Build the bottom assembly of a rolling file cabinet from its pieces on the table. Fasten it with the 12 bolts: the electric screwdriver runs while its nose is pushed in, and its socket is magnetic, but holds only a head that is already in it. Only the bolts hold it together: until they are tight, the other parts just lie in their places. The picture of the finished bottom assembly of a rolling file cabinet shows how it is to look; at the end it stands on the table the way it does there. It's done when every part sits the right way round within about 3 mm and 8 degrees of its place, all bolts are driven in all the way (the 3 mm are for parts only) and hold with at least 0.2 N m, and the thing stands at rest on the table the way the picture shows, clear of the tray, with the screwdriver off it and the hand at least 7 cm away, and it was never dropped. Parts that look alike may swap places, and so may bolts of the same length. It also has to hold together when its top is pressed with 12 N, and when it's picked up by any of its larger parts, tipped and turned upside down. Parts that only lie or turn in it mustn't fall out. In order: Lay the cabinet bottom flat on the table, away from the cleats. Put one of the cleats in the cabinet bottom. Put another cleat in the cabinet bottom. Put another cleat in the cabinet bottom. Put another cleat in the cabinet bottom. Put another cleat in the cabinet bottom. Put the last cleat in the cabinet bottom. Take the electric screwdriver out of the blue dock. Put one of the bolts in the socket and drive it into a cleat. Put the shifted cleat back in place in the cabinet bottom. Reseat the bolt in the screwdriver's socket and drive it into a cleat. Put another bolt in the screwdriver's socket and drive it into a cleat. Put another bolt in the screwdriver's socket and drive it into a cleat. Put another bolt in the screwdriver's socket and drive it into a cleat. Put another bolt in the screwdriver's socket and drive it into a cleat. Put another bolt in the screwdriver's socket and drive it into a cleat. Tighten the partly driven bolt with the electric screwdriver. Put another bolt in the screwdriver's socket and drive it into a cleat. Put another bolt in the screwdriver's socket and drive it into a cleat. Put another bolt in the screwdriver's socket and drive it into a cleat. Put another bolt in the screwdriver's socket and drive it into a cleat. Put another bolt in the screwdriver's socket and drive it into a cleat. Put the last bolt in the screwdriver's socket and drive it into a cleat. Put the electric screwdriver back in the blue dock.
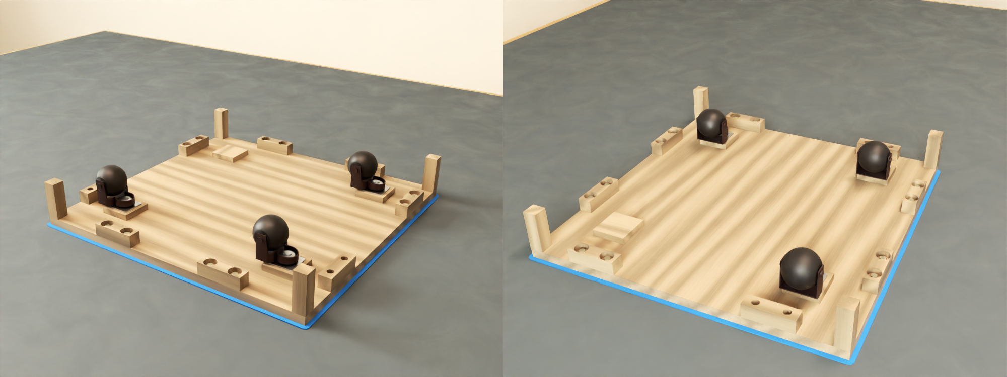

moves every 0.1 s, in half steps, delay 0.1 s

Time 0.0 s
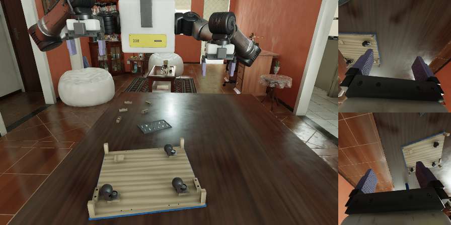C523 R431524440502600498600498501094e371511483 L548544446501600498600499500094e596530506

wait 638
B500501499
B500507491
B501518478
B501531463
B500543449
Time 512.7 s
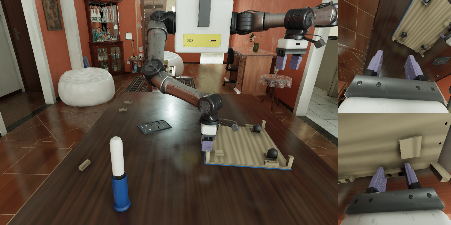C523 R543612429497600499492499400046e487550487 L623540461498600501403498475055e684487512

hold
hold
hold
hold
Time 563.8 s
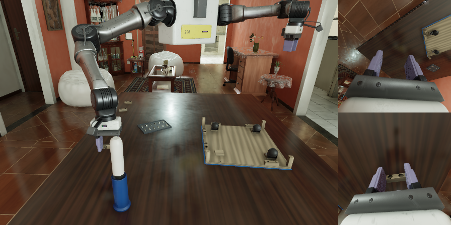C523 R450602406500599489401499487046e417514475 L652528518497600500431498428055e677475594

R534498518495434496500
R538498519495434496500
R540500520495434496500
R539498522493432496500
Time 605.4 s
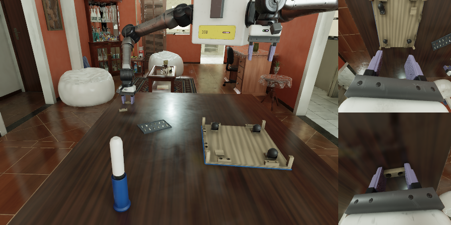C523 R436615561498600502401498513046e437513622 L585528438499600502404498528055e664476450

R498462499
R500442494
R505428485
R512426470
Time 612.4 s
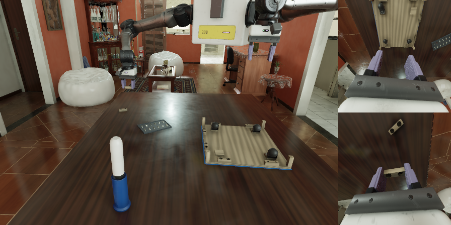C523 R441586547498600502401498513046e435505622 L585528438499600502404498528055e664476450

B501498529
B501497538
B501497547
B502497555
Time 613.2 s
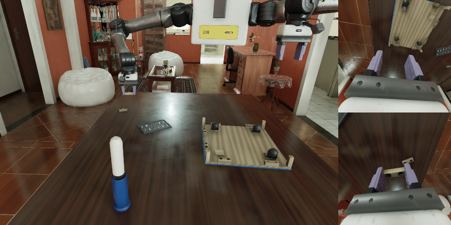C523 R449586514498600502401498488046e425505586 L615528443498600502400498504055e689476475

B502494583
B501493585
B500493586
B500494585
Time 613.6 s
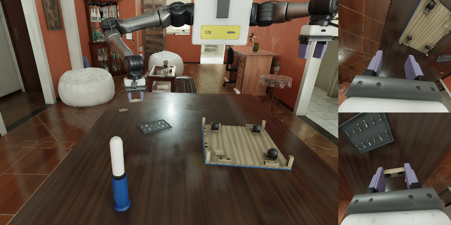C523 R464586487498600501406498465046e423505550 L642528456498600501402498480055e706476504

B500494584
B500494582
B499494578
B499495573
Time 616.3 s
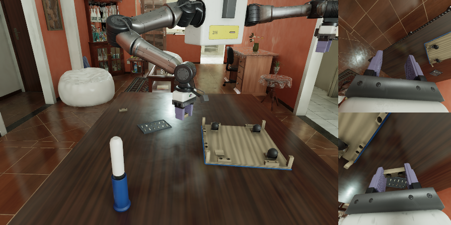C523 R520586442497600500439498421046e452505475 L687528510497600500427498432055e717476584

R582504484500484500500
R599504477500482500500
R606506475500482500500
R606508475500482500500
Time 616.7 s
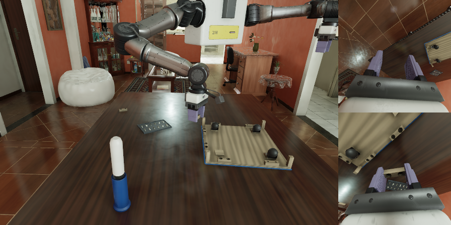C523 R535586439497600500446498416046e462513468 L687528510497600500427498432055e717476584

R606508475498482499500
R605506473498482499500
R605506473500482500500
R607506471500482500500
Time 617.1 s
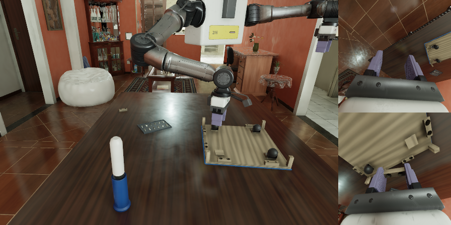C523 R556588434497600499457498410046e480522460 L687528510497600500427498432055e717476584

R608508474500480500500
R606510475498480499500
R602512480498482499500
R599516483500482500500
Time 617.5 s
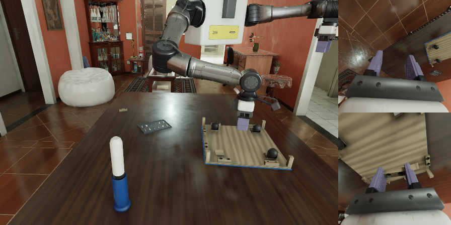C523 R579590429497600499470498404046e501527455 L687528510497600500427498432055e717476584

R601518484500482500500
R601520482499482497500
R600520480499482497500
R587526479498484499500
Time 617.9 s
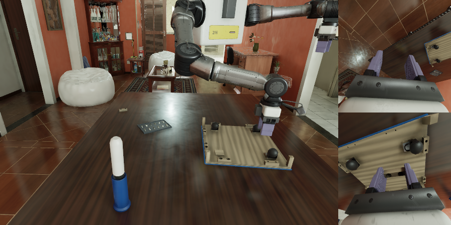C523 R599593425498600499483498401046e523530454 L687528510497600500427498432055e717476584

R562540485498490499500
R535554491498494499500
R510558495
R501548496
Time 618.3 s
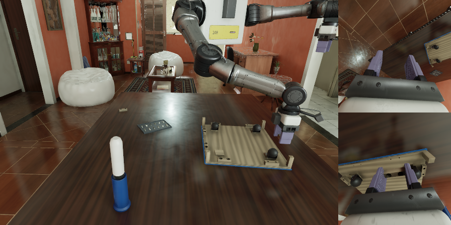C523 R613601422498600498491498400046e542531458 L687528510497600500427498432055e717476584

R499526497
hold
R498500499
hold
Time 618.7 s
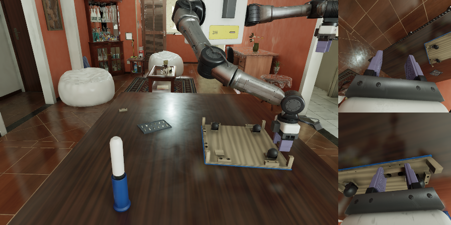C523 R614607422498600498492498400046e545533460 L687528510497600500427498432055e717476584

hold
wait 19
R500512500501500503500
R498526499
R499530502501500503500
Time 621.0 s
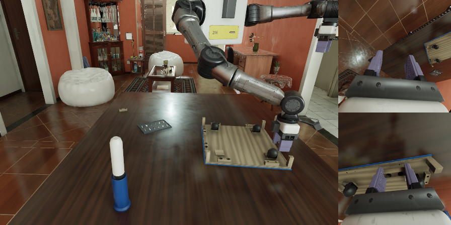C523 R613608422498600498492498400046e545534460 L687528510497600500427498432055e717476584

R501520503499500502500
R501512498
R499508497
R498506499
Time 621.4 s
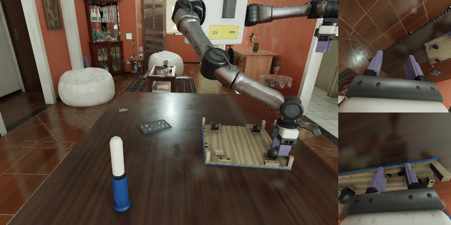C523 R614612422496600498491498400046e549535462 L687528510497600500427498432055e717476584

hold
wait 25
R499504502502500501514
R499504502502500501510
hold
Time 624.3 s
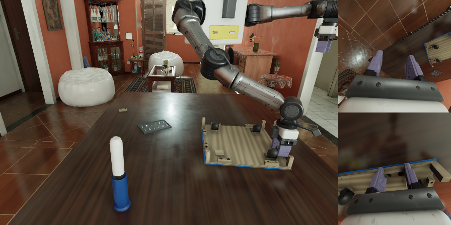C523 R614613422496600498491498400046e549535462 L687528510497600500427498432055e717476584

hold
R500502500
hold
hold
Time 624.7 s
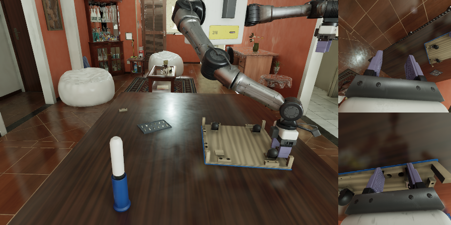C523 R613613422496600499491499400056e549535463 L687528510497600500427498432055e717476584

hold
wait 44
R500486500
R501464498
R499440497
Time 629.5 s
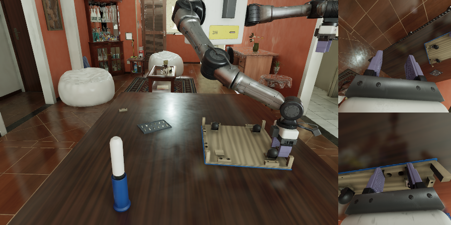C523 R613611422496600499492499400056e549535462 L687528510497600500427498432055e717476584

R494424500500502500500
R472428507500506500500
R441442511500510500500
R416458516500512500500
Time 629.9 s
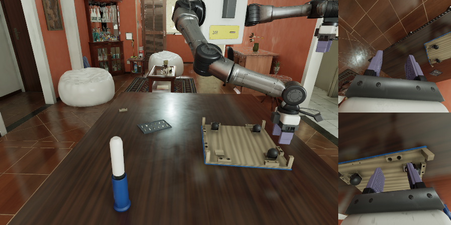C523 R610597423496600498489498401056e540530456 L687528510497600500427498432055e717476584

R407464519502514501500
R409466519502514501500
R413466521502514501500
R424470518502512501500
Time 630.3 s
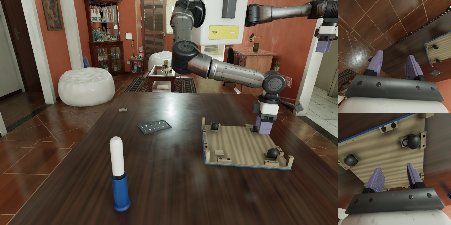C523 R592589426496600498480498402056e518528453 L687528510497600500427498432055e717476584

R440478515502510501500
R465488509
R486496504
hold
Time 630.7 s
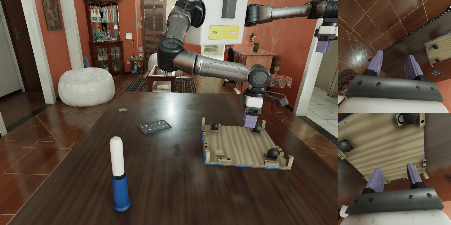C523 R581585429496600499474498403056e504525453 L687528510497600500427498432055e717476584

hold
R500500500
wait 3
B500500496
B500500488
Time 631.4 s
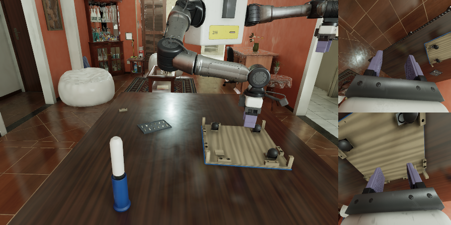C523 R581585429496600500474498403056e504525453 L687528510497600500427498432055e717476584

B500500477
B500500465
B500500454
B500500444
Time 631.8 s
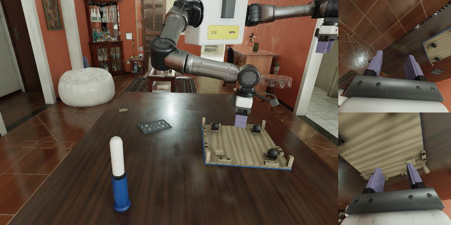C523 R570585428496600500467498406056e497525457 L682528501497600500422498437055e717476575

B500500436
B500500429
B500500423
B500500419
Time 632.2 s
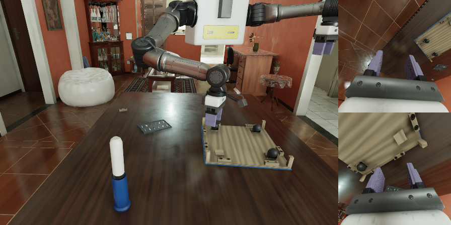C523 R543585430496600500450498413056e477525471 L666528481497600501412498453055e715476549

B500500417
B500500417
B500500418
B500500420
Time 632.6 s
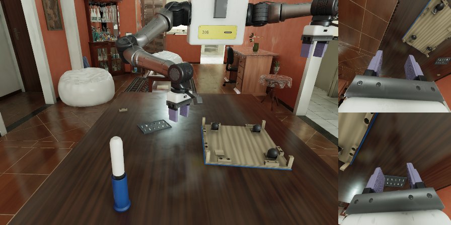C523 R510585439496600501431498428056e456525495 L642528460498600502403498475055e705476515

B500500424
B500500430
B500500438
B500500448
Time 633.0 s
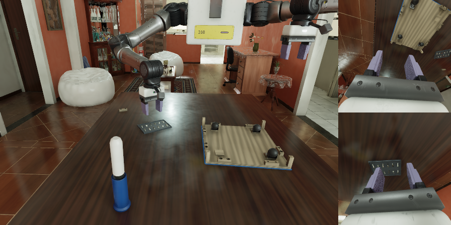C523 R483585455497600502417498444056e442525521 L616528447498600502400498496055e690476486

B500500457
B500500468
B500500479
B500500490
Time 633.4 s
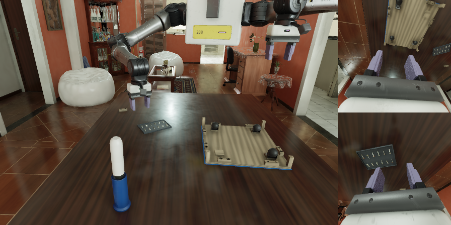C523 R470585465497600503411498454056e436525538 L602528442498600502400498507055e677476471

hold
hold
hold
hold
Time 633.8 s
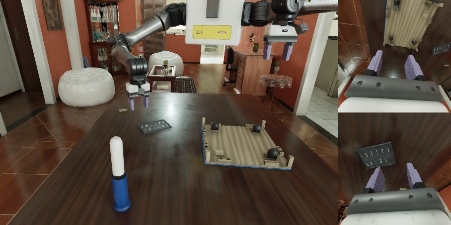C523 R469585466497600503411498454056e436525540 L601528442498600502400498508055e676476469

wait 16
R496500507
R485502525500502500500
R471504547500502500504
R460508573500504500500
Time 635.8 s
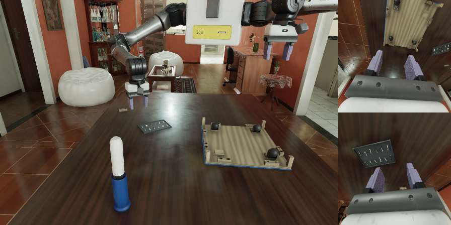C523 R467585469497600503411498455056e434525542 L601528442498600502400498508055e676476469

R455508586500504500500
R454510592500506500500
R452512589498506499500
R450514589
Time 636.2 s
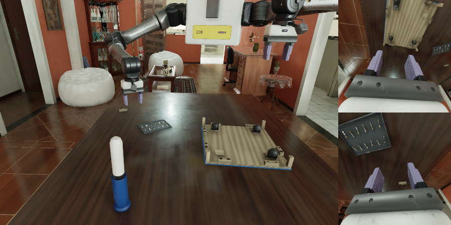C523 R458587486497600502409498458060e426522557 L600528442498600502400498508055e676476469

R450518591500504500500
R450522591500506500500
R452524589500506500503
R452524589501504498500
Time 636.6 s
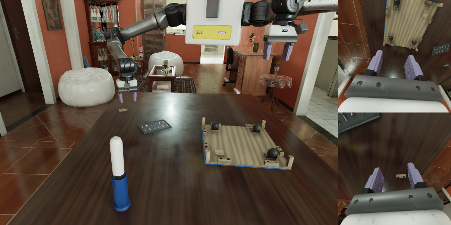C523 R448591505497600501408498461060e421517575 L600528442498600502400498508055e676476469

R455524588501504498500
R455524588498504499500
R459530581498504499495
R469542559500504500500
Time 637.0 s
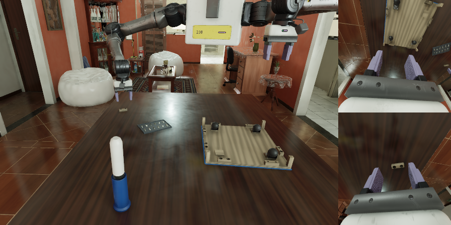C523 R439596523498600501407498464063e418510591 L600528442498600502400498508055e676476469

R480552533
R494552511500500500505
R500544500500500500500
R501524498
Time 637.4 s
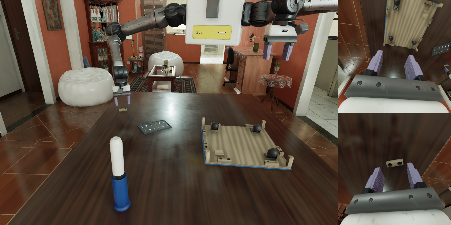C523 R435606529498600501406499465058e419510594 L601528442498600502400498508055e676476469

hold
hold
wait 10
R500500500500500500503
R500510500
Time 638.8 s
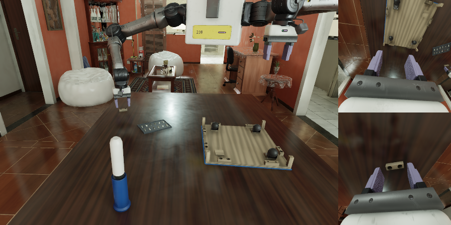C523 R435608529498600501406498465058e419512593 L600528442498600502400498508055e676476469

R497528501
R499536502500500500496
R499530502
R502518501
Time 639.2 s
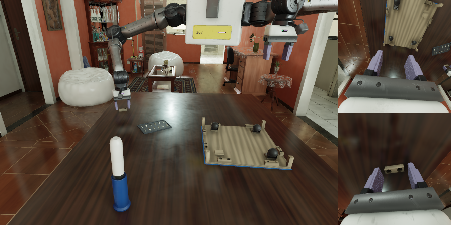C523 R435612529498600501406498465061e420515592 L600528442498600502400498508055e676476469

R500508500500500500506
hold
R500500500500500500460
R500500500500500500460
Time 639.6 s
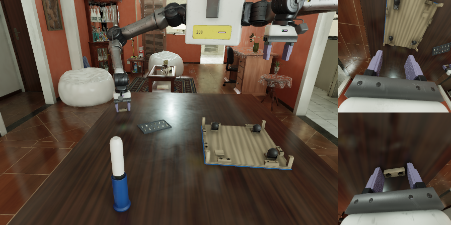C523 R435615529498600501406498465057e420516592 L600528442498600502400498508055e676476469

R500500500500500500460
R500500500500500500490
R500498500500500500490
R500498500500500500490
hold
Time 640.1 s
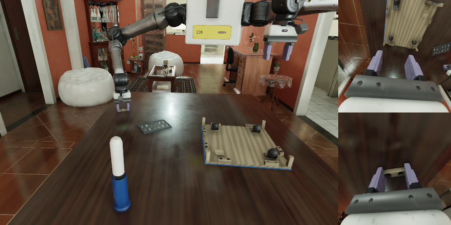C523 R435615529498600501406498465046e420516592 L600528442498600502400498508055e676476469

hold
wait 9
R500490500
R502470501
R503448499
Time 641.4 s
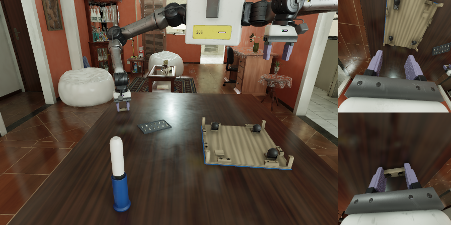C523 R435613529498600501406498465046e420516592 L601528442498600502400498508055e676476469

R506432496
R513426481
R522426465e493476491
R529432453
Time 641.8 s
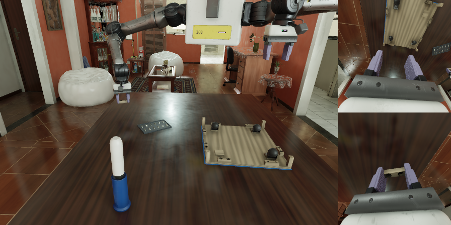C523 R437600527498600501406498465046e419509595 L600528442498600502400498508055e676476469

R531438452
R526452460
R516462472
R506476483
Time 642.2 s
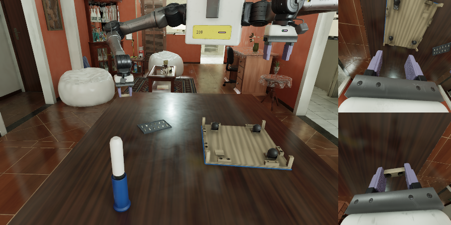C523 R443588518498600501406498465046e418508590 L601528442498600502400498508055e676476469

hold
R503498499
hold
hold
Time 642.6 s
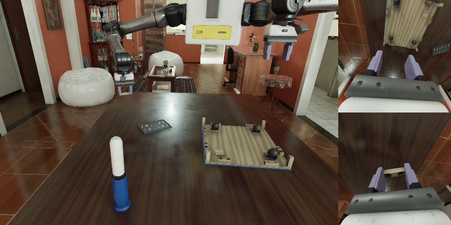C523 R443585517498600501406498465046e418508589 L600528442498600502400498508055e676476469

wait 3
B500500505
B500500515
R500500500 B500500528
B500500541
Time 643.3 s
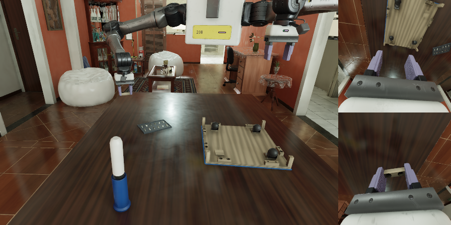C523 R444585515498600501407498464046e417508587 L602528443498600502400498507055e677476471

B500500552
B500500562
B500500570
B500500576
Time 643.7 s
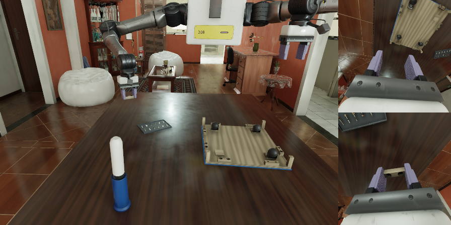C523 R453585498498600501413498451046e417508566 L620528449498600502400498493055e690476487

B500500580
B500500581
B500500580
B500500577
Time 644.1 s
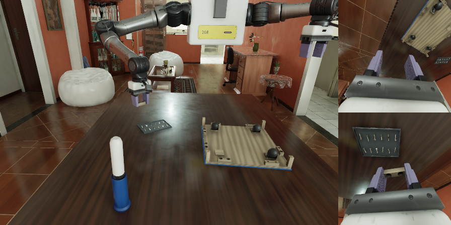C523 R473585475498600500426498433046e422508532 L647528464498600501404498471055e706476517

B500500572
B500500565
B500500556
B500500545
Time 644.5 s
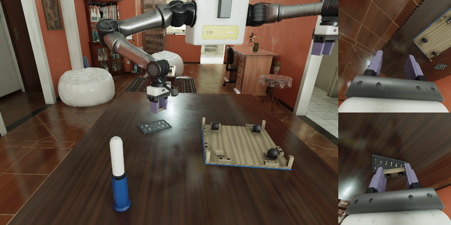C523 R496585457498600500441498419046e434508503 L668528483497600501413498452055e715476547

B500500533
B500500520
hold
hold
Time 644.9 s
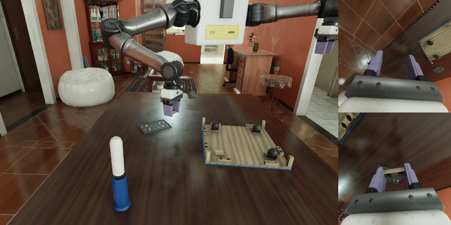C523 R508586450498600499450498413046e442508490 L677528494497600500418498443055e717476563

hold
hold
hold
hold
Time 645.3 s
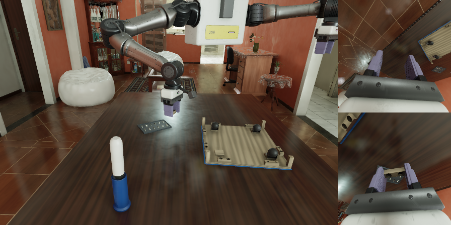C523 R508585450498600499450498413046e442508490 L676528494497600500418498443055e717476563

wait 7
R506500500
R525502500500496500500
R552504501500494500500
R582508503500490500500
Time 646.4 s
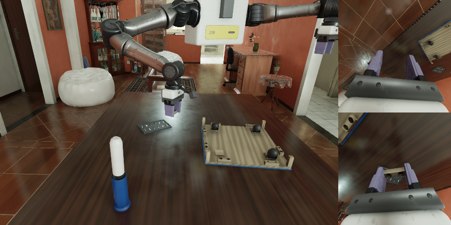C523 R510586450498600499451498413046e443509489 L676528494497600500418498443055e717476563

R601510501500488500500
R610508500500488500500
R612506501500488500500
R612504501500488500500
